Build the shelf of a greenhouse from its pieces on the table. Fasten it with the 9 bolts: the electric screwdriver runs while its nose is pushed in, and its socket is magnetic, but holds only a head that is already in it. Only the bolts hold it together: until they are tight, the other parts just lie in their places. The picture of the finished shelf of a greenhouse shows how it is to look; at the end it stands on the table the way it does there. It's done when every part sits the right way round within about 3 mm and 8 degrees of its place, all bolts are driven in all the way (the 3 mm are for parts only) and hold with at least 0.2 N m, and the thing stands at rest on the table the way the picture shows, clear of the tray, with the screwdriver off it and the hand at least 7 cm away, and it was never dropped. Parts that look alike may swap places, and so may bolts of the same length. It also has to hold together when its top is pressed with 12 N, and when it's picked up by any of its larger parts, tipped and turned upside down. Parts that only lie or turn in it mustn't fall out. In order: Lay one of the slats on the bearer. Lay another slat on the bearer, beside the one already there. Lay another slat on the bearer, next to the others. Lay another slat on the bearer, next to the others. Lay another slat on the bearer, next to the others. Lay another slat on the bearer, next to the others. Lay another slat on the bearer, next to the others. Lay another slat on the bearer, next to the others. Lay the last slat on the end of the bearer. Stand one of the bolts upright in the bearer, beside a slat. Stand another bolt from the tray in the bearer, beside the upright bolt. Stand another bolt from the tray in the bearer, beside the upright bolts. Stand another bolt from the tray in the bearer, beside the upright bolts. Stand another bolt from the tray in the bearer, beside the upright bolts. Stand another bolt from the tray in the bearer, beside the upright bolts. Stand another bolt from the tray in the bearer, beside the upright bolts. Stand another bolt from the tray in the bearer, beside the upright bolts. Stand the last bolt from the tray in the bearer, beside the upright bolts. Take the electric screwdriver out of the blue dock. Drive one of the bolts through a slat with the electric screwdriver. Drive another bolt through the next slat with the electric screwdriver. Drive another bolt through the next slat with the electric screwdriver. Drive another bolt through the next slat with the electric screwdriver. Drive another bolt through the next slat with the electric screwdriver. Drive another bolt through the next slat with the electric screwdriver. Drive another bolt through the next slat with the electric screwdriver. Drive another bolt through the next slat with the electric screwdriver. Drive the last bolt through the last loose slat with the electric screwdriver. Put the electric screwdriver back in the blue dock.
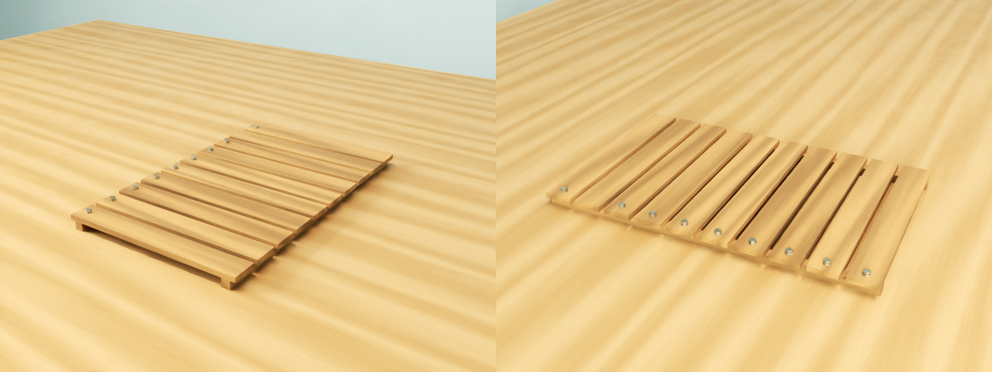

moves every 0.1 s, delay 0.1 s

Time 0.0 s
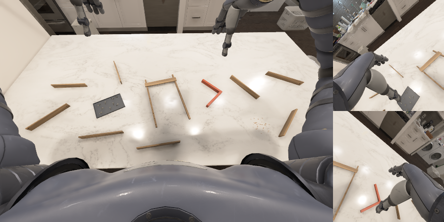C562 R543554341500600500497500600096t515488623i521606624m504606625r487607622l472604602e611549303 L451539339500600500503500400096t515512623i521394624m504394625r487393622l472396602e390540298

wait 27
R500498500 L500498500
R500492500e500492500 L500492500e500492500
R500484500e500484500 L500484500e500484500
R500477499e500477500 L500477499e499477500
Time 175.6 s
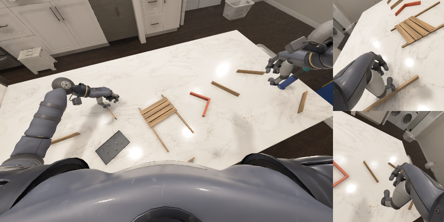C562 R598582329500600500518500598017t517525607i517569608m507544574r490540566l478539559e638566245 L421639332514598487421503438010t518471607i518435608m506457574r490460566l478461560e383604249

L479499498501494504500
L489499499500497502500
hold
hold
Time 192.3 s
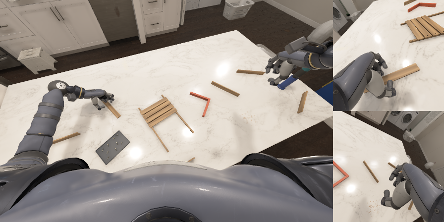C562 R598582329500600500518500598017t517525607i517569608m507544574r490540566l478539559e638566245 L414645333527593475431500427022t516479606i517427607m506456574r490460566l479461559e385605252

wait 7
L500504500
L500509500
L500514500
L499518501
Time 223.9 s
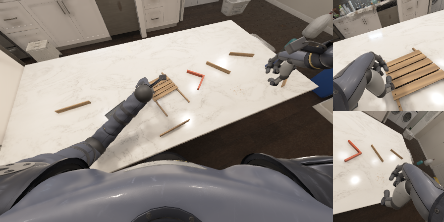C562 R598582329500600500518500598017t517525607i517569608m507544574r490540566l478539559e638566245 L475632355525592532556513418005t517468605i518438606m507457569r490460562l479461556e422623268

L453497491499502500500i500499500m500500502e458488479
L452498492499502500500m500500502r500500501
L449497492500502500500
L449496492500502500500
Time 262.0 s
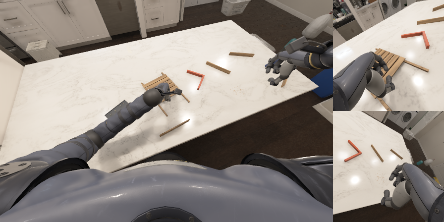C562 R598582329500600500518500598017t517525607i517569608m507544574r490540566l478539559e638566245 L505635343533594510497512401004t518467605i518439606m506456568r490460561l480461555e421618277

L506500477499545503500l500500503
L506499477499545503500r500500502
L505499476500545503500r500500502l500500502
L506500475501547503500
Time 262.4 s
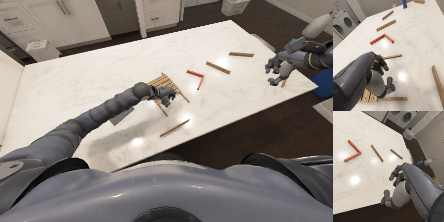C562 R598582329500600500518500598017t517525607i517569608m507544574r490540566l478539559e638566245 L507635331525596486430508429009t518470607i518436608m506456574r490460565l479461558e407604287

L506500474501548503500l499500501
L507499475502547503500
L507499475503546502500
L507500475503545502500
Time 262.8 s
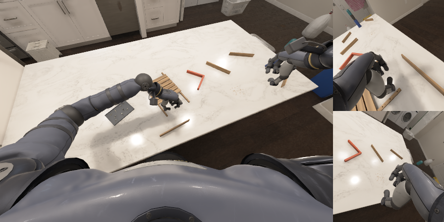C562 R598582329501600500518500598017t517525607i517569608m507544574r490540566l478539559e638566245 L509635321509597479402505481009t518470607i518436608m506456574r490460566l479461559e410598294

L506500474503545501500
L506499474503545501500
L506499474503543501500
L505502476503540500500
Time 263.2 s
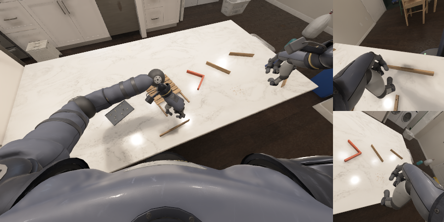C562 R598582329501600500518500598017t517525607i517569608m507544574r490540566l478539559e638566245 L511635309493598484415502552009t518470607i518436608m506456574r490460566l478461559e425595304

L505506480503535499500
L503508485502526499500
L502508490501517500500
L500507494500509500500
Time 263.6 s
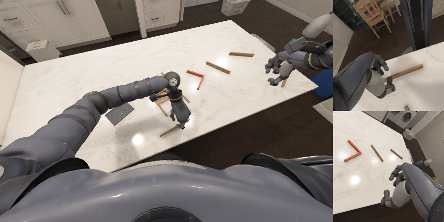C562 R598582329500600500518500598017t517525607i517569608m507544574r490540566l478539559e638566245 L513637302489599492444500583009t518470607i518436608m506456574r490460566l478461559e433594306

L500505498500503500500
hold
L500501500
hold
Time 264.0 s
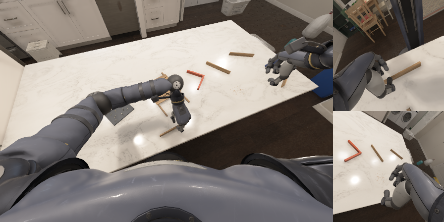C562 R598582329500600500518500598017t517525607i517569608m507544574r490540566l478539559e638566245 L513639301488599493451500587009t518470607i518436608m506456574r490460566l478461559e435595306

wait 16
L499503500
L499509500
L499514499
L500517499
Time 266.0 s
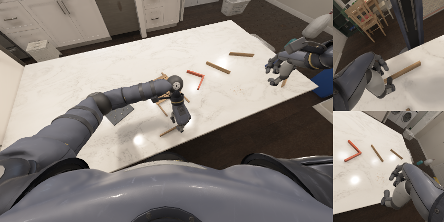C562 R598582329500600500518500598017t517525607i517569608m507544574r490540566l478539559e638566245 L513641301488599493451500587009t518470607i518436608m506456574r490460566l478461559e435595305

L500518499
L500515500
L499510500t500498499i500501499
L499505502t500496498i500504498m500500499r500499498l501499499
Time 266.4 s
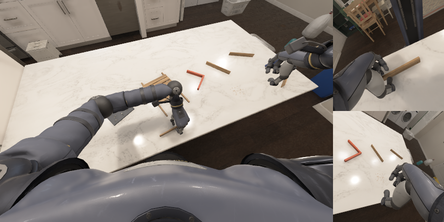C562 R598582329500600500518500598017t517525607i517569608m507544574r490540566l478539559e638566245 L512648301488599493451500587009t518470607i518436608m506456574r490460566l478461559e435598304

L498502504t500495498m500500497r500500497l501499497
L498500504i500504499r500500497
L497500504t500497499m500500497r500500497l500500497
L497500504i500502500m500500497r500500497l500500498
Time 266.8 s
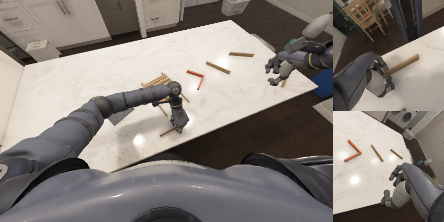C562 R598582329500600500518500598017t517525607i517569608m507544574r490540566l478539559e638566245 L512649302488599493451500587003t518466605i518440606m507456571r490460563l479460557e435598303

L498500503t500499500
L499500502499500502500t500502501i500499501m500500501r500500501l500500501
L500502502498500505500t500507502i499493501m500501503r500499504l500501502
L500503502496501507500t500509503i499492501m500500505r500500504l500502503
